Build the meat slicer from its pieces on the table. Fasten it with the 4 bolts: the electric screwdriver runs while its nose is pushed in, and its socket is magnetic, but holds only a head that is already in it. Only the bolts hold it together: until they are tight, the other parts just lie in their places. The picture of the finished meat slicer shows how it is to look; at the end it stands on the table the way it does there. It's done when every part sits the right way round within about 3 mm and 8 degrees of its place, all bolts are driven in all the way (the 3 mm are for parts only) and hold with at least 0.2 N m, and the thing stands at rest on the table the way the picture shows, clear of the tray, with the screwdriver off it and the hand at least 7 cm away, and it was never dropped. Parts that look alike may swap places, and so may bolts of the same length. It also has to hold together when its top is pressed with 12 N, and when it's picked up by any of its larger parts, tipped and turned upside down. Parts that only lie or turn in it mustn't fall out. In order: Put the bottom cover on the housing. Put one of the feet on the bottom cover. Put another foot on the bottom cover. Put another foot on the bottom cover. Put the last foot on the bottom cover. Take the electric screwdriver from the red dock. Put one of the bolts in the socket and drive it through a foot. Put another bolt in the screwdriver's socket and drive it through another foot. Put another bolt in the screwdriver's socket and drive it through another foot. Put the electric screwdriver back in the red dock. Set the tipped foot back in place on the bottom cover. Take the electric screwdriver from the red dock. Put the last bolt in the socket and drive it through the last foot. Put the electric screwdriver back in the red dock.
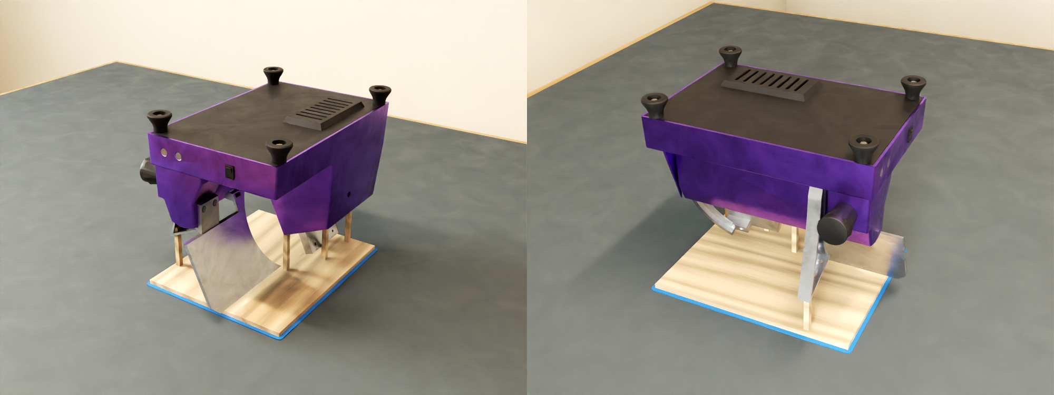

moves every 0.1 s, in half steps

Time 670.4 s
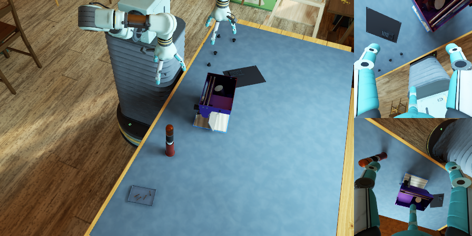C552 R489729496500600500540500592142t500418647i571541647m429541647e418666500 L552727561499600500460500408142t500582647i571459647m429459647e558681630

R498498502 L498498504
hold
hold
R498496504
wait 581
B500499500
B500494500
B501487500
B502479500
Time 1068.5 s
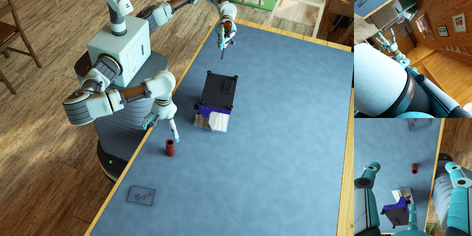C552 R489741427501600500443500582142t500418646i570541647m430541647e422686404 L553707514483500402598500483018t500483643i512490655m483491656e534712637

Lt500470472i499516497
hold
Li499515498m502517497
hold
Li499515498m501517497
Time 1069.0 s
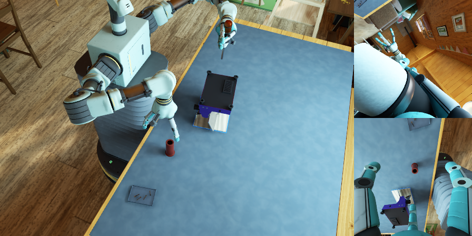C552 R489740428500600500443500582142t500418646i570541647m430541647e423685404 L553707514483499401599500483023t500481641i513488655m481490657e534712637

Li499515498m502517497
Li498516497
Lm504518496
hold
Li498516497
Lm504518496
Lm504518496
Lt500472474i499515498
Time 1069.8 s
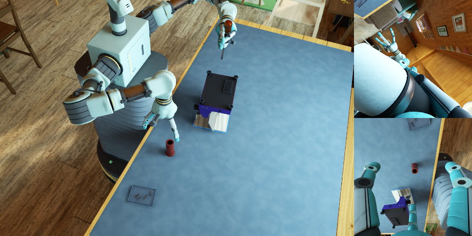C552 R489740428500600500443500582142t500418646i570541647m430541647e423685404 L553707514483499402598500483020t500481641i512488655m484492656e534712637

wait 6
Li496517497
Lm503517495
hold
R496504496 Li497517497
R491514489t500502500i498499500m502499500
R482536476t500504502i495497502m504497502
R473556462t500508502i490495503m509495503e478554474 Li496517497m498514498
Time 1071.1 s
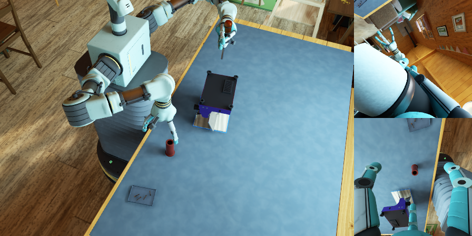C552 R489743426500600500443500582142t500420647i568539647m431540647e421687403 L553707514483499402598500483017t500481641i513487656m489494653e534712637

R465574449t500510503i488493504m512493504
R458588437t500506501i492496502m508495502 Li497518497m498514498
R456596432t500504500i494496501m506496501e453588470 Li494519496
R456600430i498498500m502499500e451594472 Li494519495m499515498
R456600432t500504500i496498500m504498500 Li494519495
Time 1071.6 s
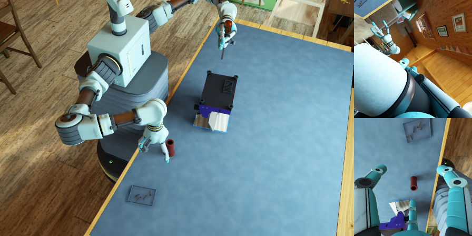C552 R481761414500600501443500582117t500430649i556532650m443533650e412704397 L553707514483500402598500483019t500482641i513487656m486493655e534712637

R456598432i497498499m503498499e455582486
R456600434t500505499i495497499m505497499 Li498517496m501516497
R454600434t500504499i497498499 Li499516497
R452602434t500506499i495497499m505497499 Li500516498
R452602432498500500500t500505500i496498499m504498499
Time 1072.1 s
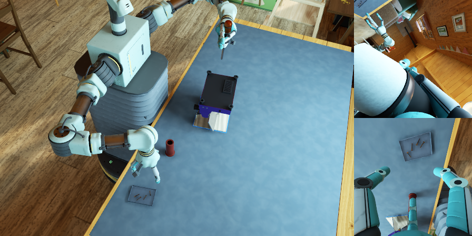C552 R473782400500600501443500582103t500438648i550529649m449529649e402719395 L553707514483500402598500483019t500481641i510489654m484491656e534712637

R454596434t500507499i494497498m506497498 Li500516498
R458588439t500497499i506504498m494504498
R468568453 Lt500472474m503517496
R477546466t500495499m493504499 Li499517497
R486524481
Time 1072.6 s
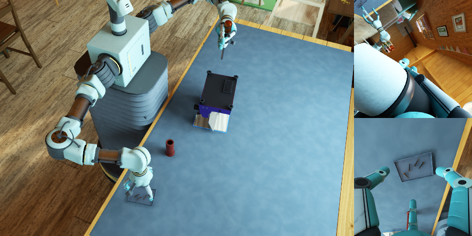C552 R465799388500600500443500582109t500437647i554531647m446531647e396725396 L553707514483500401599500483018t500481641i512488655m486493655e534712637

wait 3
Lt500473475
Lm500515497
Lt500474476m499515497
Lt500473475i500516498
hold
Lt500474477i501516498m500515497
hold
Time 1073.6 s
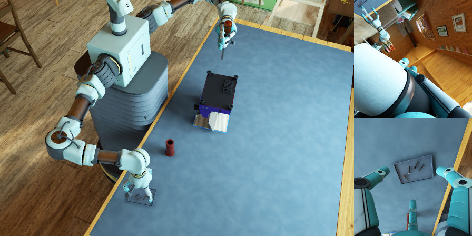C552 R464800387500600500443500582109t500437646i554531647m446531647e396726396 L553707514483500402598500483019t500480640i513487655m486493655e534712637

hold
Lt500470474
Lt500470474m499515498
Lt500471474
Lt500473476m498514498
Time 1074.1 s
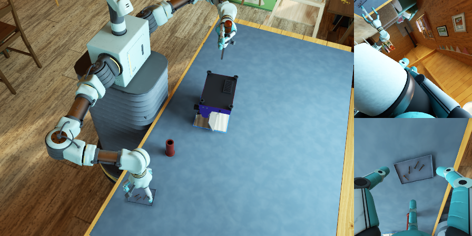C552 R465800387500600500443500582109t500437646i554531647m446531647e396726396 L553707514483500402598500483021t500480640i513487655m484492656e534712637

hold
hold
Lt500470474
Lt500469473i499517498
Lt500470473
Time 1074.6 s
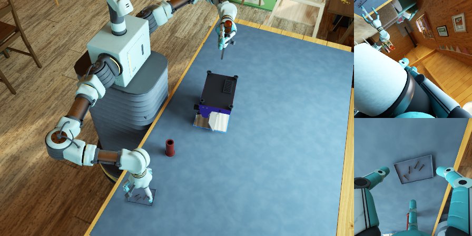C552 R465800387500600500443500582109t500437646i554531647m446531647e396726396 L553707514483500402598500483019t500483642i513487655m484492656e534712637

Lt500472474
Lm500516497
Li494520496
Lt500474476i494521496
hold
Li496519496m501516497
hold
Lt500474476
Lt500473476i498518496
hold
Lt500474476
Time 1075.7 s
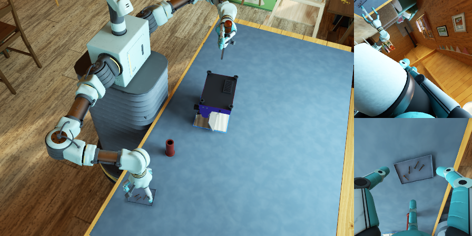C552 R465800387500600500443500582109t500437646i554531647m446531647e396726396 L553707514483500402598500483016t500485644i511489654m484492656e534712637

Lt500471474
Lt500471474i500516498
Lm502516497
Lt500475477
Lt500475477
Lt500474477i499516497m501516497
Lt500473476
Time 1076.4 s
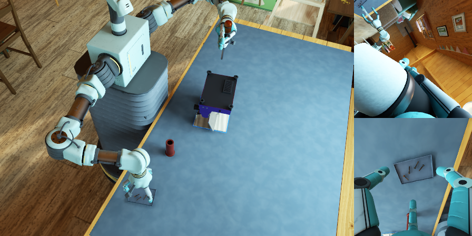C552 R465800387500600500443500582109t500437646i554531647m446531647e396726396 L553707514483500402598500483020t500483643i513488655m483491656e534712637

hold
Lt500471475i499516498m502517496
Lt500471474i498516497m503517496
Li499516498m504518496
hold
Lm502517496
Li498516497m502517496
Li498516497
Li497516497
Lt500475477i496517497
Lt500474477
